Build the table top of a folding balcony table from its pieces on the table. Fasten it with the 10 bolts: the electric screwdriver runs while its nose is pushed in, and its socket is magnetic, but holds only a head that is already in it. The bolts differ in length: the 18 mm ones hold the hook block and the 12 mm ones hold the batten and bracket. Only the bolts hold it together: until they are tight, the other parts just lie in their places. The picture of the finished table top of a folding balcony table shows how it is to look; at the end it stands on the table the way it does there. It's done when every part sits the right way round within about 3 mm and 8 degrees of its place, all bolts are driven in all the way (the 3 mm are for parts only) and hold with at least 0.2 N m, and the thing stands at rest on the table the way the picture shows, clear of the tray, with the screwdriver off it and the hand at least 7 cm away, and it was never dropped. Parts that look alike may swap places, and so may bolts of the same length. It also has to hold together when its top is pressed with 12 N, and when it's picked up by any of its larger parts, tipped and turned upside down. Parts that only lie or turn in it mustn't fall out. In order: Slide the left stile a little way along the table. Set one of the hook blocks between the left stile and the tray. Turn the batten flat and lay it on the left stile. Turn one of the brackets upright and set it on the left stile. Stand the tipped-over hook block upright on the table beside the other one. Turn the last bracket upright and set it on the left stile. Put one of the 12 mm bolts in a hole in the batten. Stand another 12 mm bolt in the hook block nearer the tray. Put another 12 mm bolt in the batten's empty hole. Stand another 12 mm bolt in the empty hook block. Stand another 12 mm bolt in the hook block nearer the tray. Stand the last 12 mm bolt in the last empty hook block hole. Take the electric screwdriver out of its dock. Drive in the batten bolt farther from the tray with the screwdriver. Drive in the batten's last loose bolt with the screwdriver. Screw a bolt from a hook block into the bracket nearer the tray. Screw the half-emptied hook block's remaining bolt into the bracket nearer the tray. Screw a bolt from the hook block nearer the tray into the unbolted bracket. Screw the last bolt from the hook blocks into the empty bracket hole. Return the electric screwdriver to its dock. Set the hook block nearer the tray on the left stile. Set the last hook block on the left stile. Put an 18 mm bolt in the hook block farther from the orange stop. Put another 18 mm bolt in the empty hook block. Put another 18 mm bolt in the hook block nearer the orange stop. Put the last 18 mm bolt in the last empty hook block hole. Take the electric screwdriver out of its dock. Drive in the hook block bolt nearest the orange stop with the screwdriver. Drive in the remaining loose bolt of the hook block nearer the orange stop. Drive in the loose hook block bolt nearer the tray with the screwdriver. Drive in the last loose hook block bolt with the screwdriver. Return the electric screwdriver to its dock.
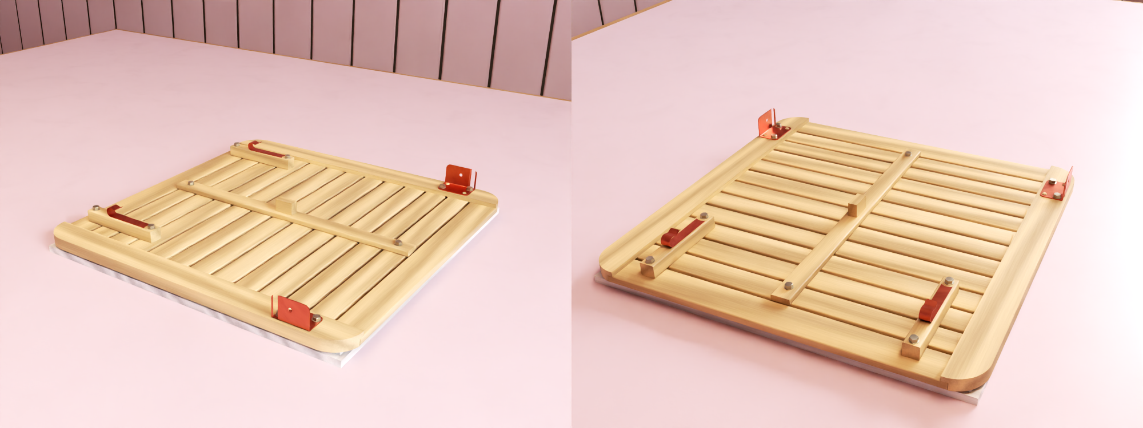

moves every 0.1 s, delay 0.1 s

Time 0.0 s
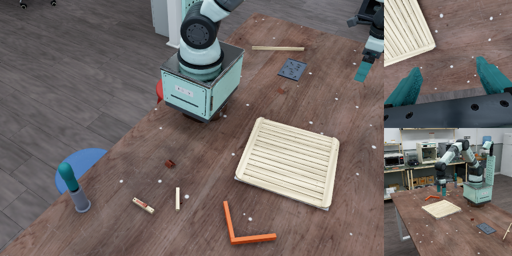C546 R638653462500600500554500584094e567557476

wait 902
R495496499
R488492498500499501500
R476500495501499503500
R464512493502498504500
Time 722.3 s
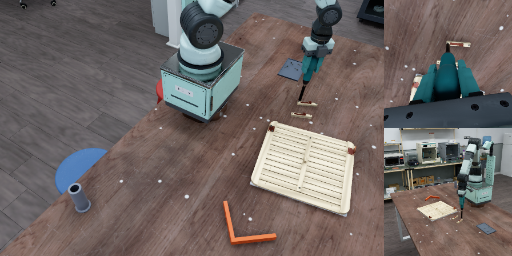C546 R612680498500600498599500511034e564555504

hold
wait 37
R500501501
R500503502
R499504502
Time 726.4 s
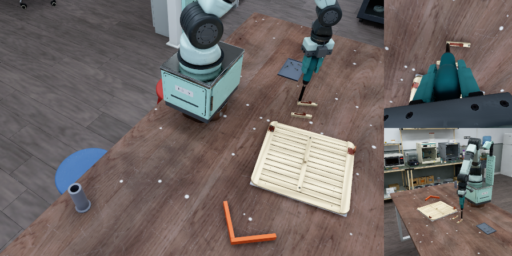C546 R612680498500600499599500511034e564555504

R500504501
R500503500
hold
R500500500
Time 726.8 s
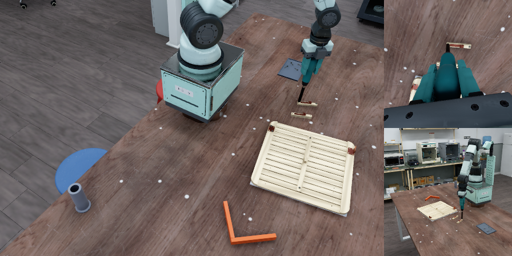C546 R612682498500600499599500510034e565556504

R500501500
R500502500
R500503500
R500504500
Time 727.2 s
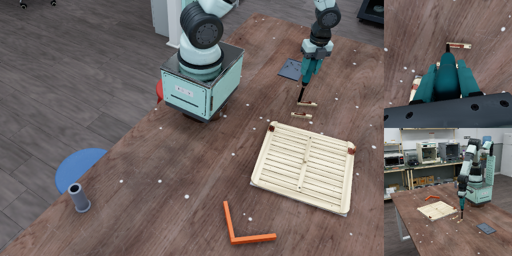C546 R612682498500600498599501511034e565556504

hold
R500503500
R500504500
hold
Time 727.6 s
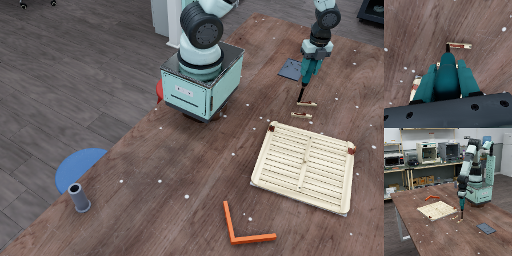C546 R612683498500600498599501511034e566557504

R500503500
R500504500
hold
R499500500
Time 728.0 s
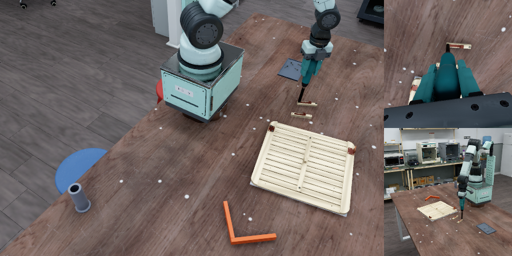C546 R612683498500600499599500511034e566557504

R499495500
R499490500
R500486500
R500488500
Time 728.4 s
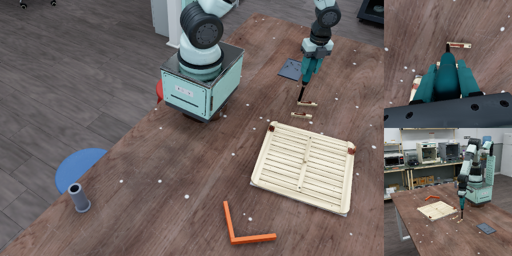C546 R611680498500600499599500511034e564556504

hold
R500498500
hold
hold
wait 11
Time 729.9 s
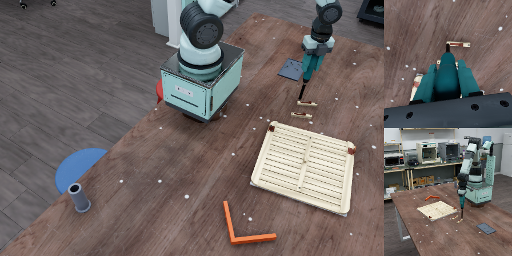C546 R612678498500600499599500511034e562554504

hold
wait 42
R501498499
R502490497
R504481492
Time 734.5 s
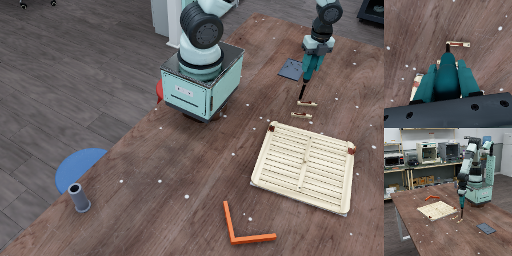C546 R612677498500600499599500511034e562554504

R509477481
R515478469
R519483461
R521486457
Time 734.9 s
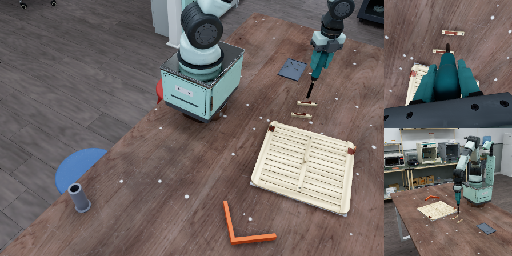C546 R617668488500600499599500511034e560552500

R521490456
R523492454
R522495455
R522497454
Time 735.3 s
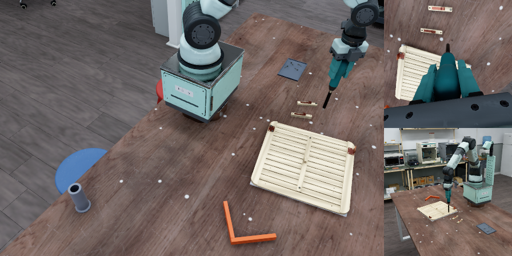C546 R626664469500600499599500510034e565554491

R523499453
R523502454
R521506457
R519509459
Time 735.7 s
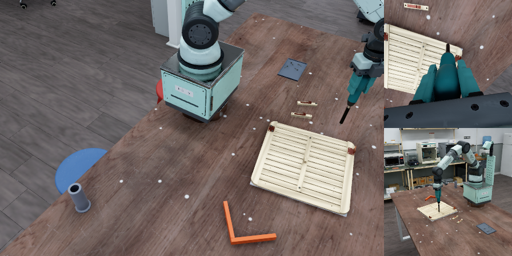C546 R635665448500600499599501510034e572562481

R515512467
R512515475
R507516486
R503514495
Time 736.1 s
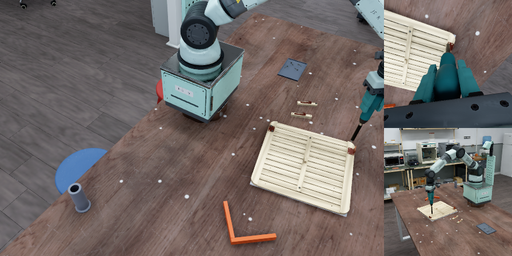C546 R641671435500600499599501510034e579571471

R501509499
hold
hold
hold
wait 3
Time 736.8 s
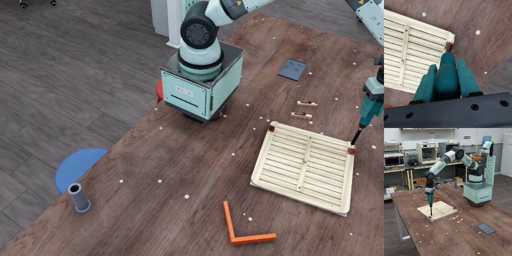C546 R642674435500600499599500510034e581574470

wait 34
R500500500
R501502500
R501504500
R500504500
R500503500
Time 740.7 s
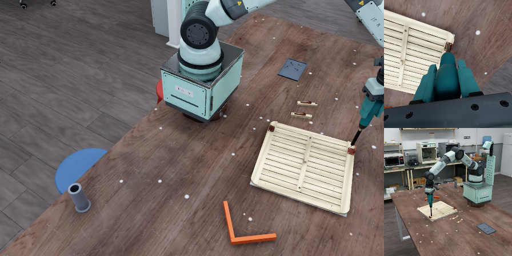C546 R642675434500600499599500510034e581575470

R500502500
R500502500
R500503500
R500505500
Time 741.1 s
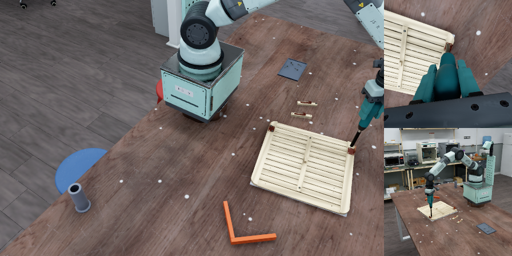C546 R642677434500600499599500510034e582575470

R500499500
hold
hold
hold
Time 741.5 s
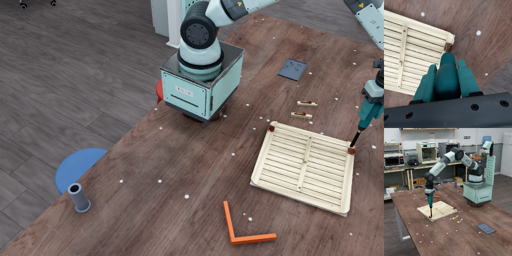C546 R642677434500600499599500510034e582576470

hold
hold
R500500500
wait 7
R500499500
R500497500
R500496500
R500496500
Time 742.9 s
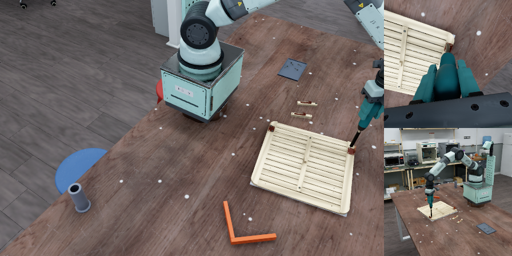C546 R642677434500600499599500510034e582575470

R500497500
hold
hold
hold
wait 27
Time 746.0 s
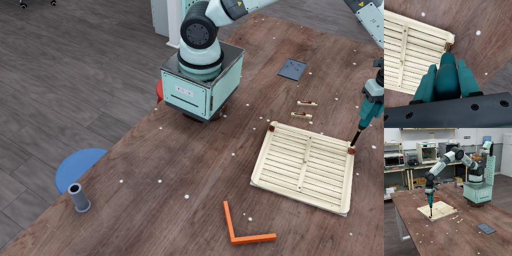C546 R642676434500600499599500510034e582575470

hold
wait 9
R500500500
R500501500
R500503501
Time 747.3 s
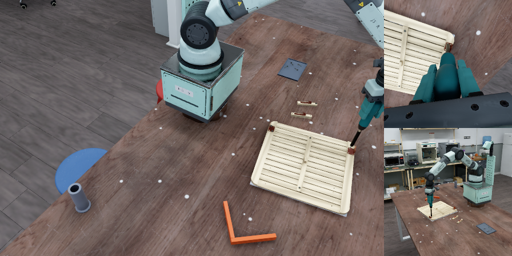C546 R642676434500600499599500510034e582575470

R500504501
R500504500
R500504500
R500504500
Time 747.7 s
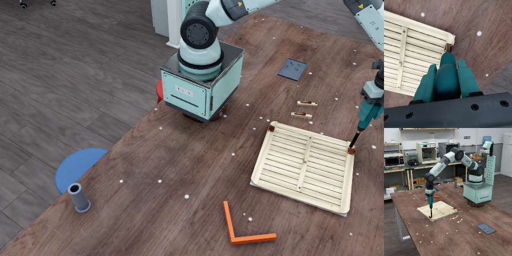C546 R642678435500600499599500510034e582576470

R500503500
R500499500
hold
hold
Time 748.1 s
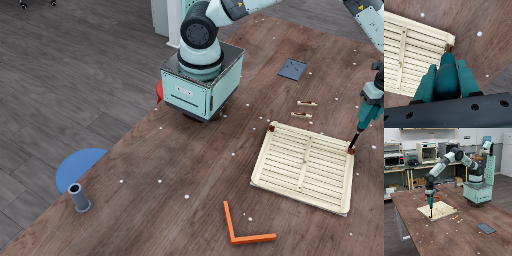C546 R642679435500600499599500510034e583576470

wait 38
R500500500
R500503500
R500506500
R500508500
hold
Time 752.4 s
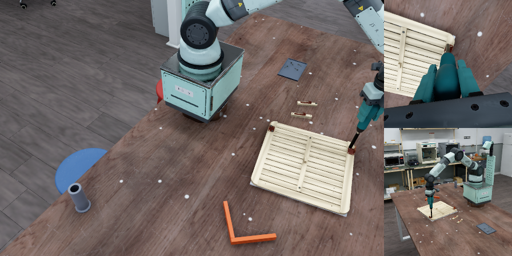C546 R642680435500600499599500510034e583577470

hold
hold
R499506500
hold
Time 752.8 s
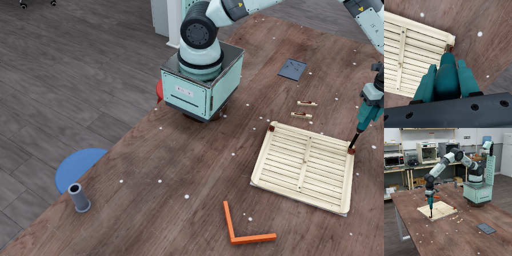C546 R642680435500600499599501510034e583577470

hold
hold
R500506500
hold
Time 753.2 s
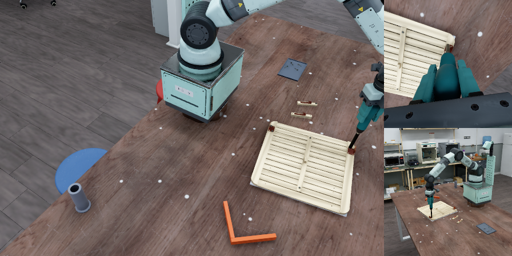C546 R642680435500600499599500510034e583577469

hold
hold
R499506500
hold
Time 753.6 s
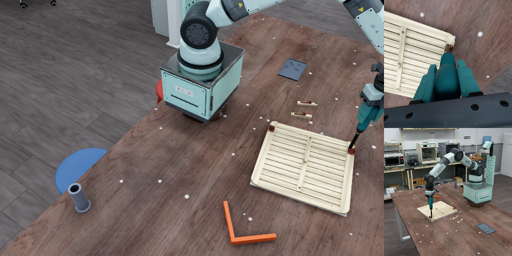C546 R642681435499600499599501510034e583577469

hold
R500506501
hold
hold
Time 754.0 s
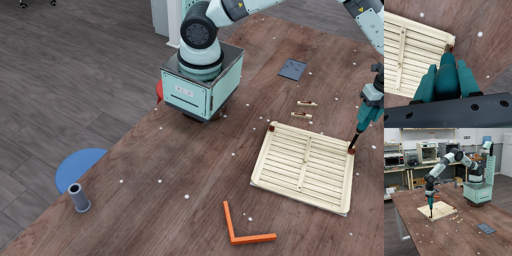C546 R642681435499600499599501510034e583577469

R499506500
hold
hold
hold
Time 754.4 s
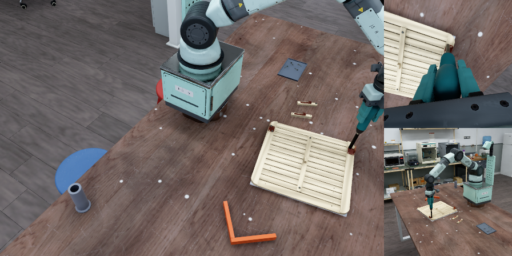C546 R642681435500600499599500510034e583577470

hold
R500506500
hold
hold
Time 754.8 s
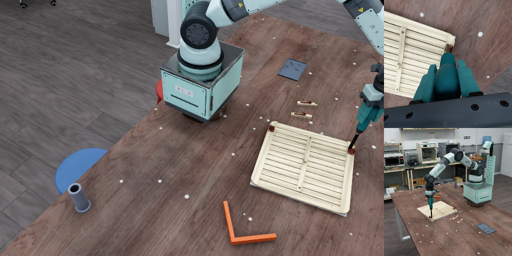C546 R642681435499600499599501510034e583578469

hold
R499506500
hold
hold
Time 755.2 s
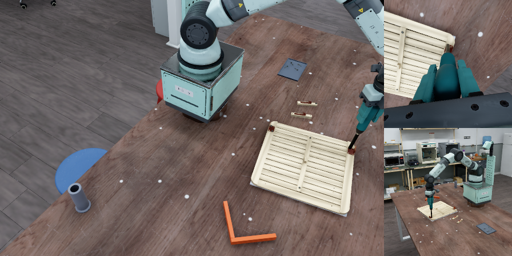C546 R642681435500600499599500510034e583578469

hold
hold
R500506501
hold
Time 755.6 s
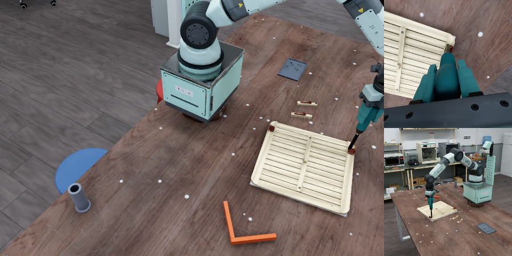C546 R642681435500600499599500510034e583578469

hold
R499506500
hold
hold
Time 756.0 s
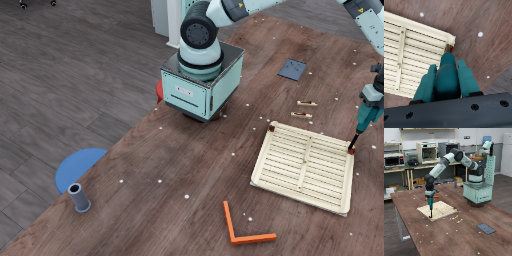C546 R642681435500600499599501511034e583578469

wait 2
Re500501495
hold
R500502500500499500500
R500497500500498500500
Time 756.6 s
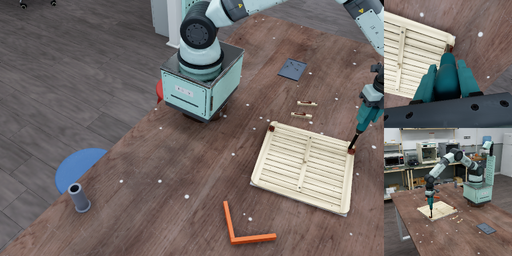C546 R642681435500600499599501511034e583577468

R499494500500498499500
R499493500500498499500
R500492500500498500500
hold
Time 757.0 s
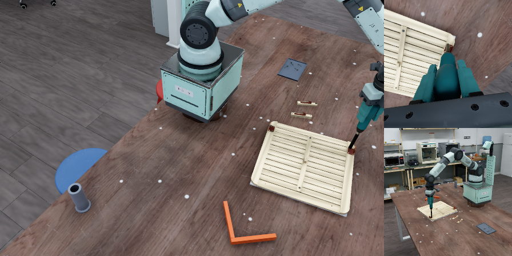C546 R642679435500600499599500514034e582576468

hold
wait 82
R500497500
R500488501
R499478505
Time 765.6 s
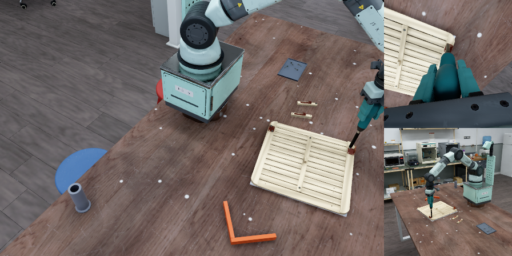C546 R642678435500600499599500514034e582576468

R496475519
R492478535
R490484546
R489491550
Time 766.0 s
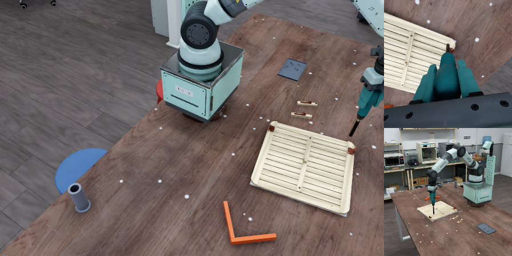C546 R640669443500600499599500514034e577568474

R489496553
R489499552
R489503552
R488506551
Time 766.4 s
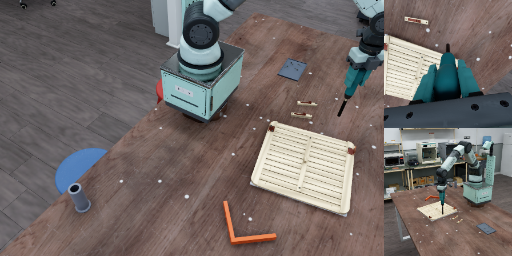C546 R636667465500600498599500514034e572561486

R489508549
R490512547
R491516540
R493518530
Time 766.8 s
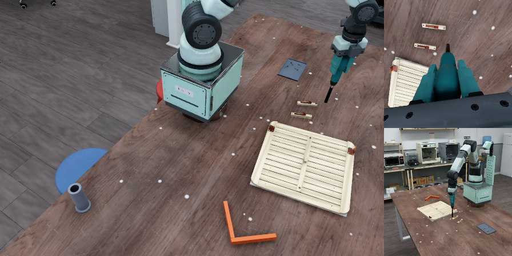C546 R631671487500600498599500515034e570559497

R496518517
R498515506
R499509502
hold
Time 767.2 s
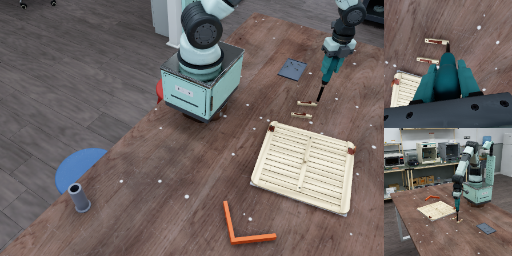C546 R629679496500600499599500514034e572562501

hold
hold
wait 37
R500500500
R500502500
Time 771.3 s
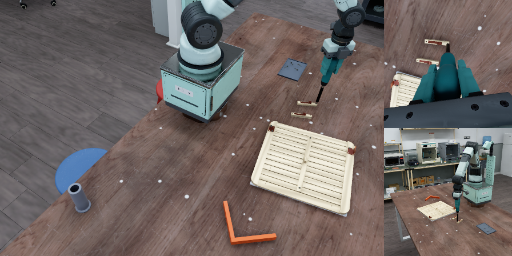C546 R629679496500600499599500515034e572562501

R499504500
R499504500
R500503500
hold
